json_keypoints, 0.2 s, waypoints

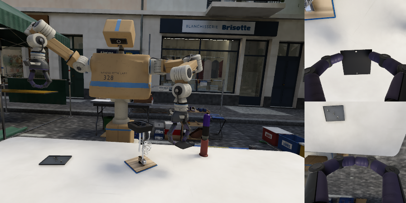R 350 -339 337, 0 0 -100, 2 -100 0, 0, tips 0 -7 129, 0 6 129. L 447 371 132, 1 0 -100, -61 79 0, 48, tips 0 34 138, 0 -31 138. Base. Camera 1118 263 409, -99 -3 -14, -4 100 4
{"right": {"points": [350.0, -339.3, 457.4, 349.8, -329.1, 337.4, 350.2, -349.1, 337.4], "thumb": [0.0, -6.8, 128.8], "index": [0.0, 5.8, 128.7]}, "left": {"points": [445.9, 369.9, 251.8, 426.3, 397.6, 131.7, 467.8, 343.5, 131.8], "thumb": [0.0, 33.7, 137.6], "index": [0.0, -31.1, 137.9]}, "base": [0.0, 0.0, 0.000]}

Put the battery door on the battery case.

{"right": {"points": [349.9, -339.2, 457.6, 349.8, -328.9, 337.6, 350.2, -348.9, 337.5], "thumb": [0.0, -4.0, 127.4], "index": [0.0, 2.1, 126.9]}, "left": {"points": [442.9, 355.6, 285.4, 431.6, 380.5, 165.5, 454.6, 332.1, 165.3], "thumb": [0.0, 25.7, 134.6], "index": [0.0, -20.0, 134.0]}}
